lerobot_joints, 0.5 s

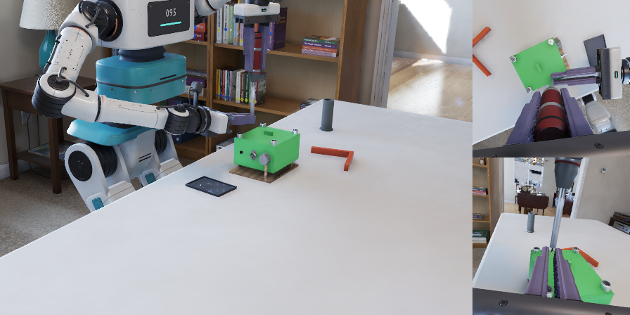R joints 43 57 -75 112 -19 18 -107, 434 -20 150, 29 95 -15, 96 -29 0, 9. L joints 117 8 -98 81 -63 92 -126, 441 -10 298, 0 0 -100, -29 -96 0, 34. Torso joints 336. Camera 1226 -1449 615, -47 81 -34, 86 51 3
{"right_j1.pos": 43.1, "right_j2.pos": 57.2, "right_j3.pos": -74.7, "right_j4.pos": 111.8, "right_j5.pos": -18.6, "right_j6.pos": 18.2, "right_j7.pos": -107.3, "right_grip.pos": 7, "left_j1.pos": 117.4, "left_j2.pos": 8.3, "left_j3.pos": -97.6, "left_j4.pos": 80.6, "left_j5.pos": -62.8, "left_j6.pos": 91.5, "left_j7.pos": -126.1, "left_grip.pos": 26, "t1.pos": 336.4}

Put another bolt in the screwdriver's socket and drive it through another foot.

{"right_j1.pos": 42.4, "right_j2.pos": 58.2, "right_j3.pos": -73.9, "right_j4.pos": 111.9, "right_j5.pos": -18.2, "right_j6.pos": 19.3, "right_j7.pos": -107.6, "right_grip.pos": 11, "left_j1.pos": 116.8, "left_j2.pos": 7.3, "left_j3.pos": -97.7, "left_j4.pos": 78.5, "left_j5.pos": -63.3, "left_j6.pos": 91.6, "left_j7.pos": -127.2, "left_grip.pos": 0, "t1.pos": 336.5}
